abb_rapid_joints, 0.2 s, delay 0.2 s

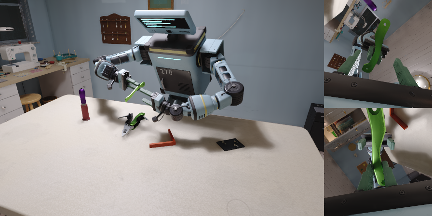R joints 98 50 -75 112 -46 35 -134, 470 -33 232, -1 97 -26, -27 -25 -93, 22. L joints 92 43 -87 95 16 45 -8, 501 31 202, 0 -97 26, 48 23 85, 75. Torso joints 380. Base. Camera 1366 670 601, -78 -47 -40, -52 86 0
T_ROB_R: MoveAbsJ [98.0,49.6,-75.2,112.1,-45.9,35.5,-134.1], vmax, fine, tool0;
T_ROB_R: g_MoveTo 21.6;
T_ROB_L: MoveAbsJ [91.9,42.7,-87.2,94.8,16.2,45.4,-8.4], vmax, fine, tool0;
T_ROB_L: g_MoveTo 74.9;
Set_torso [380.2];
Set_base [0.0,0.0,0.0];

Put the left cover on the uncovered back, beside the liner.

T_ROB_R: MoveAbsJ [109.1,50.0,-83.9,112.2,-59.2,42.9,-130.7], vmax, fine, tool0;
T_ROB_R: g_MoveTo 0.0;
T_ROB_L: MoveAbsJ [91.3,45.3,-87.1,98.0,9.6,41.6,-23.1], vmax, fine, tool0;
T_ROB_L: g_MoveTo 81.7;
